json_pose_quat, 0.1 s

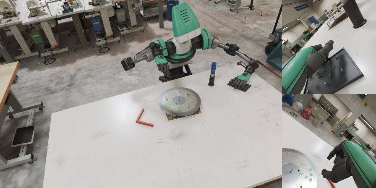R 530 -300 268, 42 0 -91, 91 0 42, 18, tips 15 23 125, 15 70 125, 6 43 74, -10 40 66, -21 39 59. L 580 266 -12, 17 -35 -92, -39 84 -38, 0, tips 64 -95 80, 23 -81 105, 5 -84 111, -14 -78 105, -32 -69 91. Base. Camera 1565 -663 1064, -75 12 -66, 26 96 -13
{"right": {"position": [0.530, -0.300, 0.268], "rotation": [0.150, 0.691, 0.691, 0.152], "gripper": 0.018, "thumb": [0.015, 0.023, 0.125], "index": [0.015, 0.070, 0.125], "middle": [0.006, 0.043, 0.074], "ring": [-0.010, 0.040, 0.066], "little": [-0.021, 0.039, 0.059]}, "left": {"position": [0.580, 0.266, -0.012], "rotation": [0.046, -0.211, 0.958, -0.191], "gripper": 0.000, "thumb": [0.064, -0.095, 0.080], "index": [0.023, -0.081, 0.105], "middle": [0.005, -0.084, 0.111], "ring": [-0.014, -0.078, 0.105], "little": [-0.032, -0.069, 0.091]}, "base": [0.000, 0.000, 0.000]}

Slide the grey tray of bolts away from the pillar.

{"right": {"position": [0.531, -0.299, 0.268], "rotation": [0.151, 0.691, 0.691, 0.152], "ring": [-0.010, 0.040, 0.065]}, "left": {"position": [0.568, 0.285, -0.017], "rotation": [0.041, -0.213, 0.958, -0.187], "index": [0.023, -0.077, 0.105], "ring": [-0.012, -0.070, 0.104]}}
